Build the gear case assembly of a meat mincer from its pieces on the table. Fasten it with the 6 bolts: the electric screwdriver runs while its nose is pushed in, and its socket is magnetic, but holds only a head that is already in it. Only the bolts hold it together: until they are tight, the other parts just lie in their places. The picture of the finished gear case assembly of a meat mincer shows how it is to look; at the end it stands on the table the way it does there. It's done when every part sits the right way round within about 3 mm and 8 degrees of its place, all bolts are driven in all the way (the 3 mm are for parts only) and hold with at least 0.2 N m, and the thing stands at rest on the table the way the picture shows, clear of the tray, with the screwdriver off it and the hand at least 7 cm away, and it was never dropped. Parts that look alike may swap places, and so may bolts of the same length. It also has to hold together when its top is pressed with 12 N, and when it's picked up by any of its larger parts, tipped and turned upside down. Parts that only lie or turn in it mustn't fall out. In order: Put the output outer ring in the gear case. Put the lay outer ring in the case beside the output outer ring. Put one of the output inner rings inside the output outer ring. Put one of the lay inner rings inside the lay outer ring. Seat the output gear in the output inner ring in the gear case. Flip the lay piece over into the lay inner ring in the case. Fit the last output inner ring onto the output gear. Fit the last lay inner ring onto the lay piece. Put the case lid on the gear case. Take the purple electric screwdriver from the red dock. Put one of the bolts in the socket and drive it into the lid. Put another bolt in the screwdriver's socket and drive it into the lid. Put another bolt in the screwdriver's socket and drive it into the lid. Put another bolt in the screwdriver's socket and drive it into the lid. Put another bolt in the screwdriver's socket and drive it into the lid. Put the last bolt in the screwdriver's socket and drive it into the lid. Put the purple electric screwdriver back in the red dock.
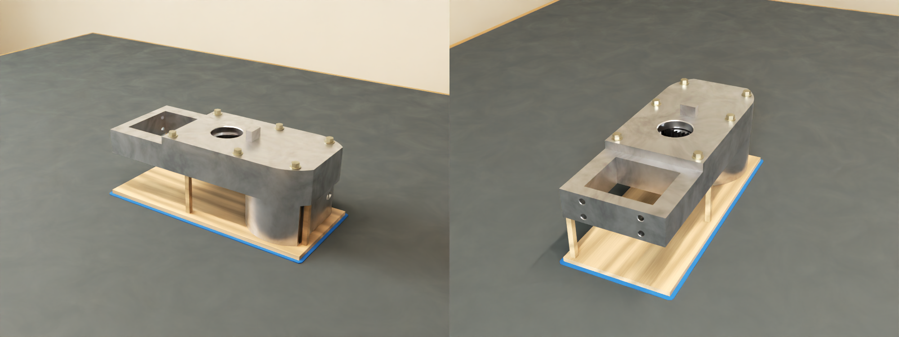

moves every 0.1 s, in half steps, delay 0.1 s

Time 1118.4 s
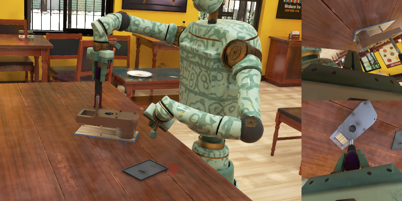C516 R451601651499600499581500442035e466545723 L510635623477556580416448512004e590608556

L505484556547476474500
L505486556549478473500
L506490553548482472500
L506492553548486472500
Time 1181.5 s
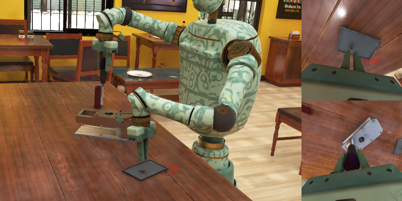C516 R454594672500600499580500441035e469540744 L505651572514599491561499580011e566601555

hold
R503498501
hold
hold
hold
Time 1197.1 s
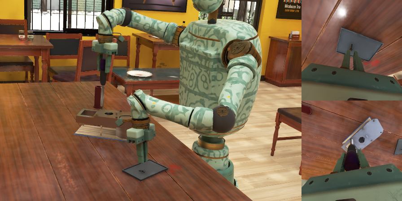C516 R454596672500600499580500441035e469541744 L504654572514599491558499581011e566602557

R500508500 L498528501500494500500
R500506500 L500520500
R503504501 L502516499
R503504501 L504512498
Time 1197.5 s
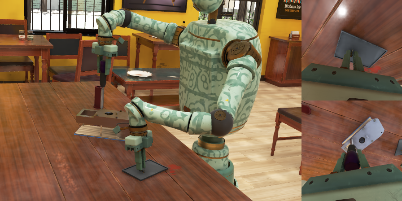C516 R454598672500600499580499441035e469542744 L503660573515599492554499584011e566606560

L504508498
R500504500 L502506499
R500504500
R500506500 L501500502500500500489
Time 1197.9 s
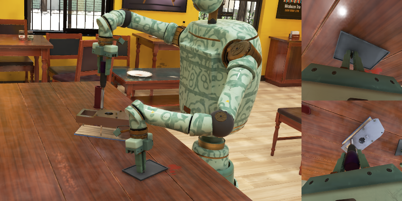C516 R454598672500600499580500441035e469542744 L504662572514599492554499584011e566607560

hold
hold
L500500500
hold
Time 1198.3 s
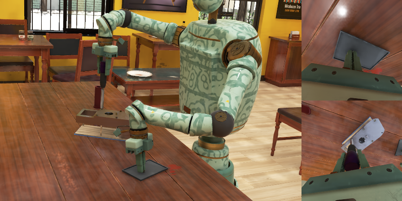C516 R454599672500600499580500441035e468543744 L504662572514599492554499584004e566607560

hold
hold
R501506502
L500496500
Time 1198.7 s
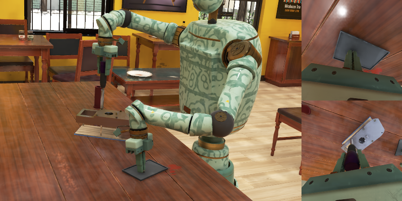C516 R454599672500600499580500441035e468543744 L504662572514599492554499584004e566607560

L500492500
L501480502501498502500
R500506500 L500470504502494504500
L500462513506486503500
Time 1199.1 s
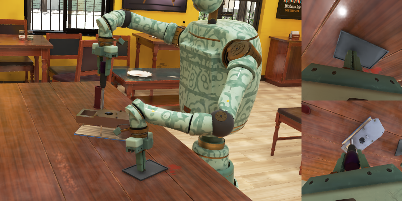C516 R454599672500600499581500441035e468543744 L504661572514599492553500585004e567606560

L502460524512476505500
L505462534518466508500
R501506502 L504466546525456509500
L505470552530450509500
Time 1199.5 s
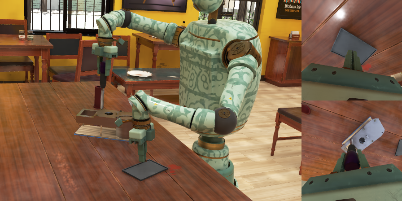C516 R454599672500600499581500441035e468543744 L504652577510600501539495592004e568603556

L505472556532448505500
L507474555533448502500
R500506500 L505474556534448500500
L505476556535448497500
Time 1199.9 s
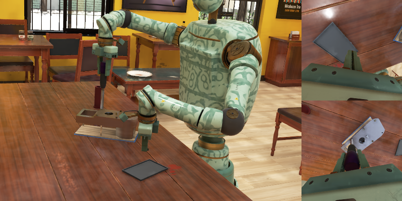C516 R454599672500600499581500441035e468543744 L505646588500597525503475597004e574603554

L506476558537450493500e531514503
R501506502 L507476555538452491500
L508476557539454488500
L507478560542456484500
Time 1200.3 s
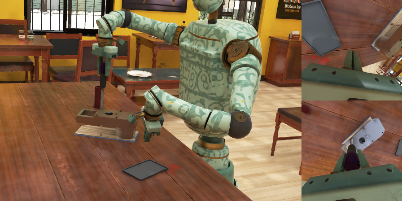C516 R454600672500600499581500441035e468543744 L506641600490587548468452582004e580605554

L507478560542456482500
R501506502 L506478558543458479500
R501508502 L508480557543462479500
L508482557544466476500
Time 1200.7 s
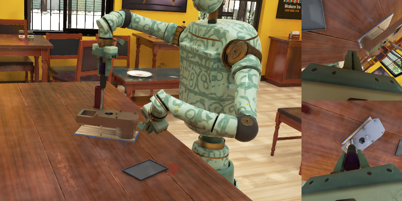C516 R454600672500600499581500441035e468543744 L507637612482571568439438549004e587608556

L509482559545466473500
L508484557547468473500
R500506500 L511484558547472470500
L511486558548476467500e526534536
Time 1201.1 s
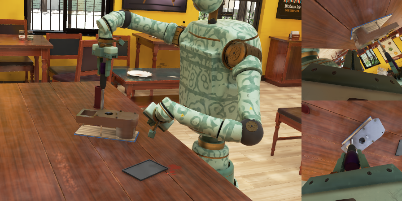C516 R454600672500600499581500441035e468543744 L509633624475551582420442511004e593613560

L509488559550478466500
R501508502 L510492556550482466500
L511496553548486467500
L510498552546490468500
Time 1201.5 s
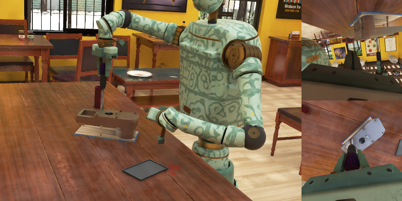C516 R454600672500600499581500441035e468543744 L511631635470526592409465480004e598620568

L507500546542492468500
L506500536534496475500
L504502525523498483500
R500508500 L503500514513500491500
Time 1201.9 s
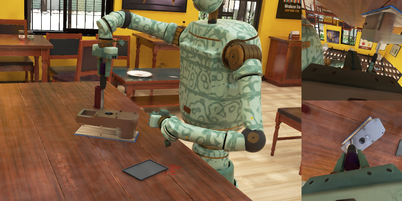C516 R454600672500600499581500441035e468544744 L513631645468504595405494468004e601625576

hold
L501500502
hold
hold
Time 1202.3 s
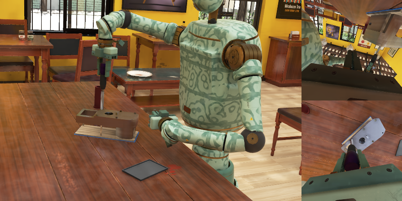C516 R454601672500600499581500441035e468544744 L513631647468500595405500468004e601626578

hold
hold
hold
hold
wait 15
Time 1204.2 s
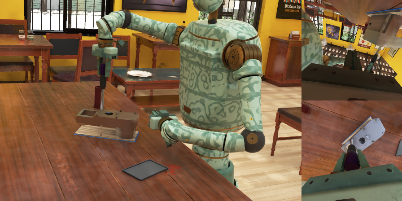C516 R454601672500600499581500441035e468544744 L513631647468500595405500468004e601626578

hold
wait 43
R501504502
R501502502
R501496502
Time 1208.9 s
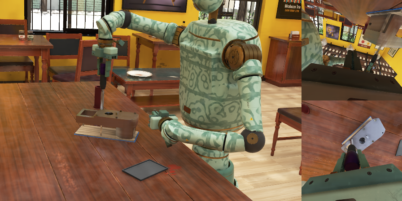C516 R454600672500600499581500441035e468544744 L513631647468500595405500468004e601626578

R501488502
R501478502
R503466501
R510460497
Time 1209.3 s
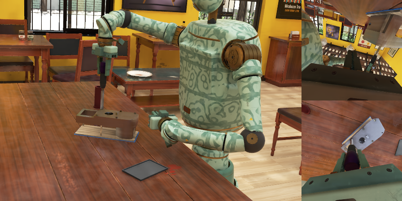C516 R454598672500600499580499441035e469542744 L513632647468500595405500468004e601626578

R516458491
R532454483
R552454474
R570458466
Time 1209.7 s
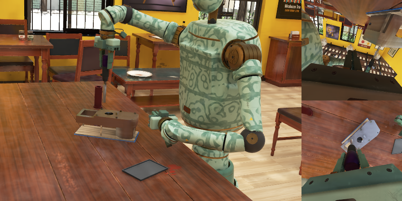C516 R457590671500600499580500441035e470537743 L513631647468500595405500468004e601626578

R585462459
R590466456
R592470455
R593476454e510468447
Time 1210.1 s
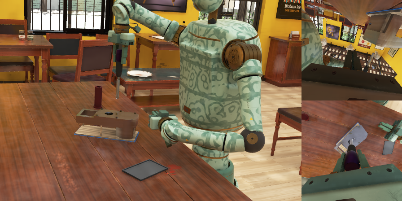C516 R474582663499600499580500441035e472528736 L513631647468500595405500468004e601626578

R593484454500498500500
R593492454
R591498453
R585502459
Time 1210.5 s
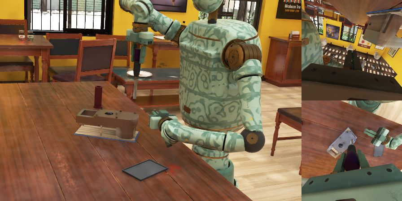C516 R493579653499600499581501441035e475521723 L513631647468500595405500468004e601626578

R574508464
R555508472
R536506483
R518502490
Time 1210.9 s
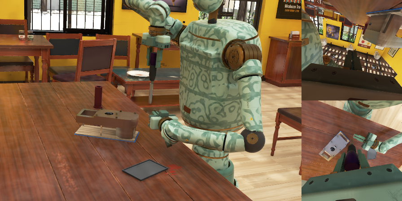C516 R509580645499600499581500441035e479517711 L513631647468500595405500468004e601626578

R507500496
hold
hold
hold
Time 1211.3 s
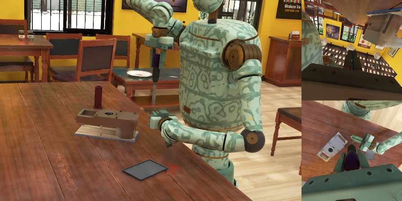C516 R511581644499600499581500441035e479517709 L513631647468500595405500468004e601626578

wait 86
R500498504497500499500
R500502513493500499500
R500508525486500496500
R500514538483500493500
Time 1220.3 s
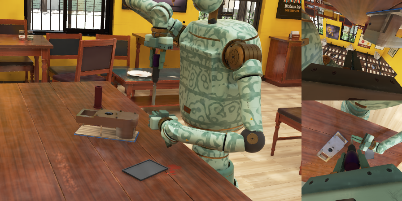C516 R511582646500600496581497441035e478517711 L513631647468500595405500468004e601626578

R500516546480500493500
R500516541480500493500
R501514531483500493500
R499510519491500496500
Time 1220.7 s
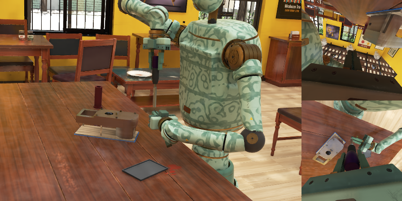C516 R510585654505598481581485443035e473524725 L513631647468500595405500468004e601626578

R499508510496500497500 L500498500
R499504503
R501504502
R501504502
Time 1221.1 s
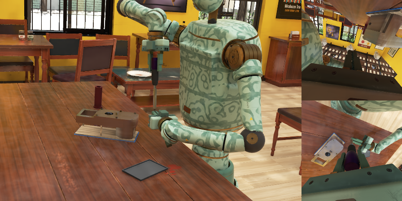C516 R510587656507597478580482443035e471528731 L513631647468500595405500468004e601626578

R501504502498500501500
hold
hold
hold
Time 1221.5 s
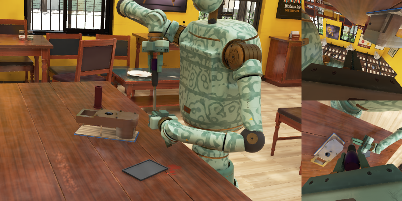C516 R510588656506597477580482443035e471529731 L513631647468500595405500468004e601626578

hold
hold
hold
hold
hold
hold
hold
R500500500
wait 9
R502500499
R503500496
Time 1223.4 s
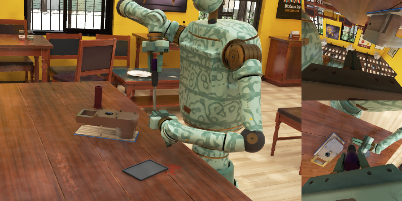C516 R510588656507597477580481443035e471529731 L513631647468500595405500468004e601626578

R503500494500496500500
R503500494499490503500
R503500494498480505500
R502500492499470507500
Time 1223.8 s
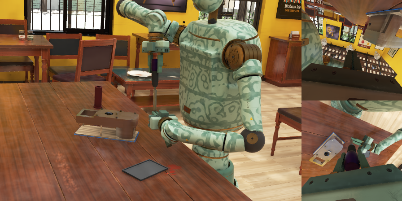C516 R510589655506597478582482446035e471529729 L513632647468500595405500468004e601626578

R504498486502462508500
R505498484504456512500
R507496483504454512500
R508496485506454511500e498514462
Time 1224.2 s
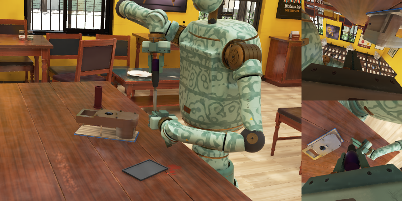C516 R511588653505598483594489469035e471529724 L513631646468500595405500468004e601626578

R506496485505452509500 Le502502499
R505496484505450509500
R508494485507448508500
R508498486508448507500 L504502503500500500500
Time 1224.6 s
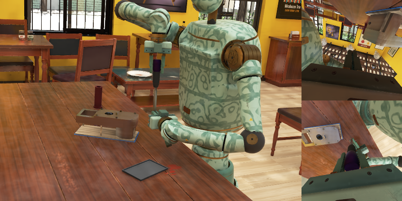C516 R512588650503599490600497503035e471531715 L513631646468500595405500468004e601626577

R506496485507448505500
R505496488505448504500
R505496493502448504500
R503498496500448500500
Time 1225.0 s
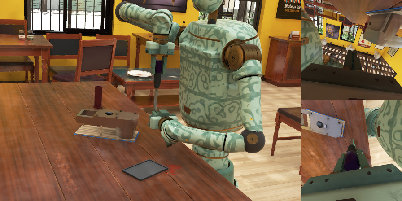C516 R513588647501600498592500540035e472533708 L513631647467499595405500467004e601626578

R500498500497450499500e491532491
R500498500497452499500 Le500500500
R500498500498454501500
R503496501498458501500
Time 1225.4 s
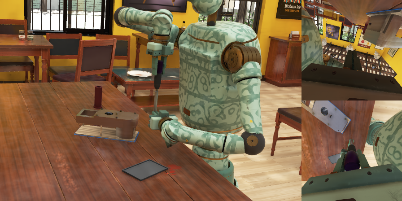C516 R513588647501600499571500571035e470538706 L513632647467500595405500467004e601628577

R504502503498470501500e494526494
R500498500498486501500 Le500500500
R499498498
hold
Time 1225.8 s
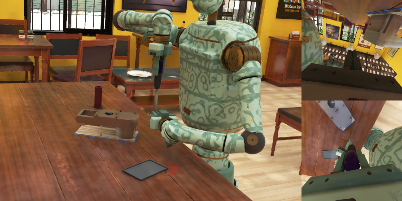C516 R514588647501600499553500585035e470542705 L513632647467500595405500467004e601627577

R503500501500500500500
hold
hold
hold
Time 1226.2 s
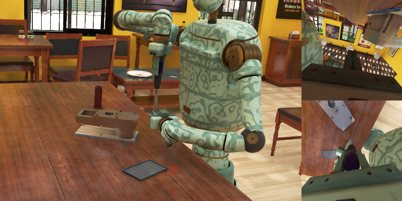C516 R514588647501600499553500585035e470542705 L513631647467500595405500467004e601626578

hold
hold
hold
hold
hold
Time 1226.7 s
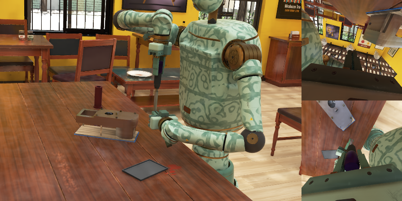C516 R514588647501600499553500585035e470541705 L513631647467500595405500467004e601626578

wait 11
L501500502500500500515
L501500502500500500514
hold
hold
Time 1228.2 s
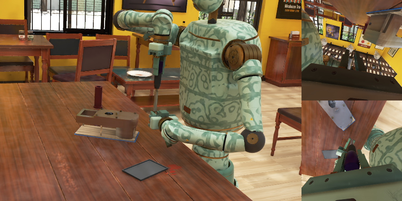C516 R514588647501600499553501585035e470542705 L513631647467500595405500467018e601626578

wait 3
R501496502
hold
R501490502
R500484500 L501500497
R500474500 L502500492
R500468500500502500500 L505500484
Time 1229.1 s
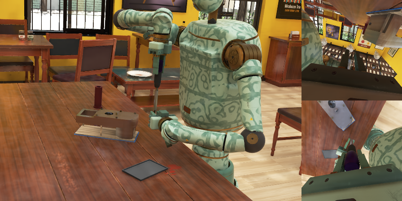C516 R514587647501600499553501585035e470540705 L513631647467500595405500467018e601626578

R496466500500510500500 L510500472
R491470500500520500500 L515498460496500497500
R482478501500534500500 L516494455486500496500
R476488502500546500500 L515490453477500492500
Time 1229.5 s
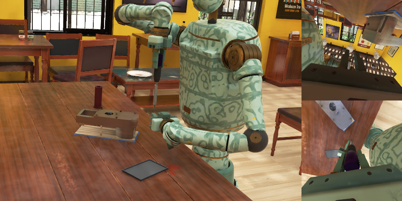C516 R513580647501600499559500581035e471535707 L515631641467501595405500467018e603624574

R471494502500554500500e502482520 L512488455465500490500
R470500500500558500500 L508484457456500485500e490432423
R471502502500558500500 L508484459450500484500
R470506503500558500500 L508486457447500481500
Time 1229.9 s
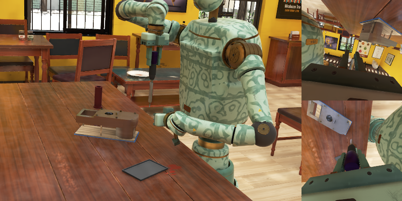C516 R507579647501600499585500553035e472531711 L517629631468525591405499467018e604612562

R467504502501558502500 L508482452445500482500
R470508503500560500500 L510486451445500482500
R471510502498560501500 L510488451447502481500
R471512502500560500500 L509488450447502481500
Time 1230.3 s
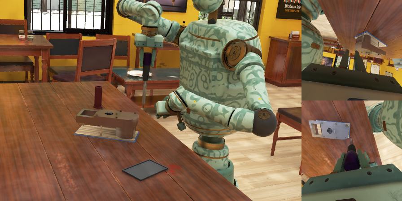C516 R500581647500600499599500513035e472527715 L519626622474562574405499467018e597598549

R470512500500560500500 L510490447445500482500
R475514500500558500500 L512492443445500482500
R478516501498554501500 L512494443447500481500
R478518501498550501500 L512494443447500481500
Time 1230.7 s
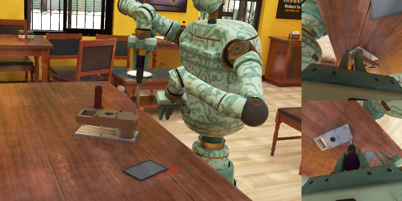C516 R494585647500600499595500469035e473525717 L521624611484589544405499468018e587589544

R482518501500538500500 L511498449449502482500
R489518501500526500500 L511500453456502483500
R496516502500514500500 L510502467468500488500
R501510502 L507502480480500493500
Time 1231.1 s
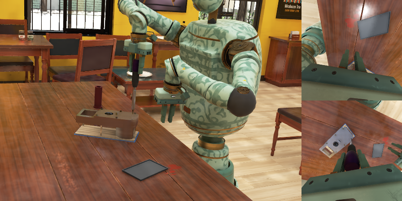C516 R490589647499600498582500443035e473524717 L523623599496599510405499468018e576581543

L505502493491502496500
L501500497496502497500
hold
L501500502
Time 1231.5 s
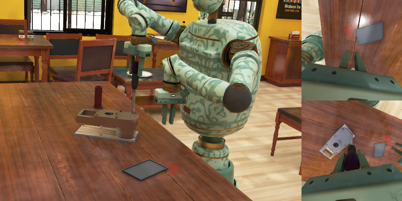C516 R490591647499600498581500441035e473525717 L524623597499600501405499469018e573579543

hold
hold
R500498500
hold
hold
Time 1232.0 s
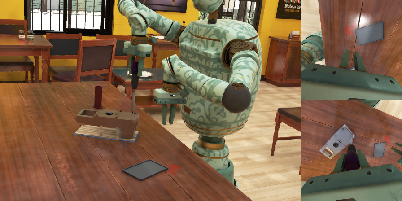C516 R490591647499600498581500441035e473525717 L524623597499600501405499469018e572579543

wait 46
R501500502
R501508502
R501512502
R501510502
R501506502
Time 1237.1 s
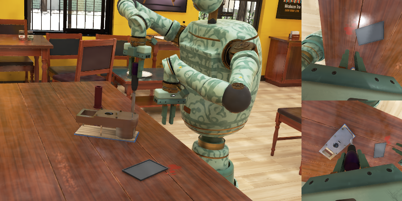C516 R490593647499600498581500441035e473526717 L524623597499600501405500469018e572579543

hold
R503500501
R502500499
R502502499
